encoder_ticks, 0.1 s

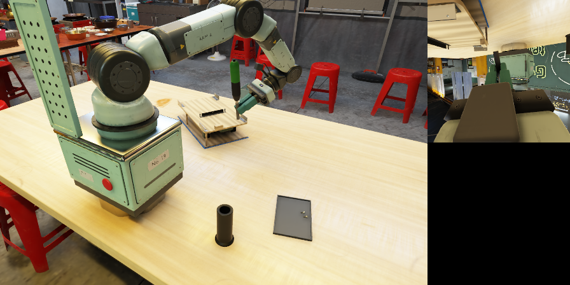R joints 23 70 6 66 8 103 5, 411 -137 155, -72 48 -50, -49 -86 -12, 11. Camera -430 -567 579, 72 46 -51, 54 -84 -1
2314,2843,2113,2794,2135,3218,2101,11

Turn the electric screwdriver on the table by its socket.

2366,2847,2117,2764,2162,3204,2077,0
